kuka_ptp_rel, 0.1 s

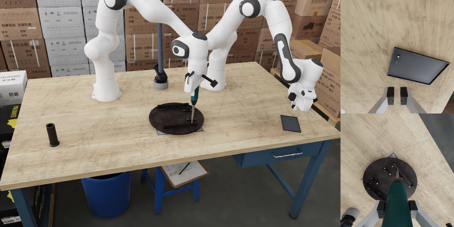R joints 53 15 -10 113 3 51 -8, 503 52 239, 1 1 -100, 74 -67 0, 36. L joints -25 26 -7 121 12 41 -142, 526 652 85, -6 -14 -99, 98 -18 -4, 10. Camera 1710 -426 961, -80 23 -56, 26 97 4

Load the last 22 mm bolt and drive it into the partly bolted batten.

R: GRIP(26.6)
L: PTP_REL {A1 -0.57, A2 1.62, A3 0.52, A4 0.39, A5 -1.17, A6 -4.07, A7 -3.42}
